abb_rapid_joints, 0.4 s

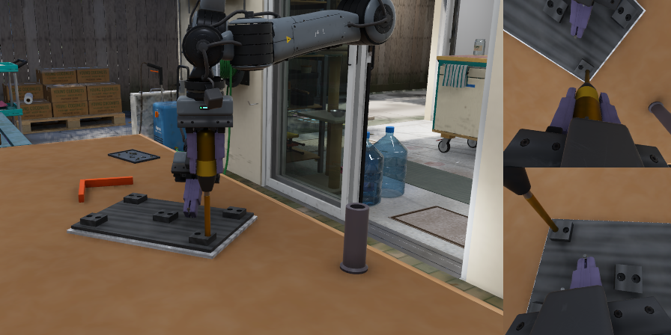R joints 6 5 -76 64 4 -18 13, 258 166 45, 32 61 -72, 88 -47 0, 2. L joints -28 -6 14 116 -34 -87 -90, 255 269 162, 0 0 -100, -95 32 0, 36. Torso joints 649. Base. Camera 517 1144 400, -36 -90 -26, -93 37 1
T_ROB_R: MoveAbsJ [6.3,5.0,-75.7,64.4,4.3,-18.2,13.5], vmax, fine, tool0;
T_ROB_R: g_MoveTo 1.8;
T_ROB_L: MoveAbsJ [-27.7,-5.6,13.8,115.6,-33.7,-87.1,-89.8], vmax, fine, tool0;
T_ROB_L: g_MoveTo 35.6;
Set_torso [648.5];
Set_base [0.0,0.0,0.0];

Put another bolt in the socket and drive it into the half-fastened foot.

T_ROB_R: MoveAbsJ [6.4,4.0,-75.6,61.6,4.1,-16.6,13.5], vmax, fine, tool0;
T_ROB_R: g_MoveTo 0.0;
T_ROB_L: MoveAbsJ [-28.0,-5.0,13.4,114.9,-33.5,-86.1,-89.4], vmax, fine, tool0;
T_ROB_L: g_MoveTo 25.7;
Set_base [0.0,-0.1,0.0];
